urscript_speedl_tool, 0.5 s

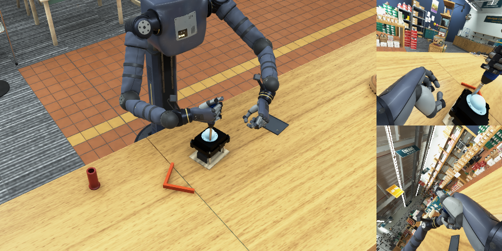R 125 1109 1379, 68 -10 72, 71 -12 -69, 0, tips 67 94 79, 21 40 78, 6 32 68, -11 30 67, -28 42 75. L 235 1244 1374, -74 58 -33, -33 10 94, 3, tips 17 -34 106, 18 -60 108, 7 -43 74, -10 -40 66, -21 -39 59. Base. Camera 1415, 0 67 74, 100 1 0

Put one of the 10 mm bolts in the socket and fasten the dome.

speedl(in_tool([-0.005, -0.001, 0.001, 0.00, 0.00, 0.00]), a=5) # right
rq_move(255) # right
set_thumb([0.000, 0.000, 0.000]) # right
set_index([0.000, 0.000, 0.000]) # right
set_middle([0.000, 0.000, 0.000]) # right
set_ring([0.000, 0.000, 0.000]) # right
set_little([0.000, 0.000, 0.000]) # right
speedl(in_tool([0.000, 0.000, 0.000, 0.00, 0.00, 0.00]), a=5) # left
rq_move(246) # left
set_thumb([0.000, 0.000, 0.000]) # left
set_index([0.000, 0.000, 0.000]) # left
set_middle([0.000, 0.000, 0.000]) # left
set_ring([0.000, 0.000, 0.000]) # left
set_little([0.000, 0.000, 0.000]) # left
set_base([0.000, 0.000, 0.000])
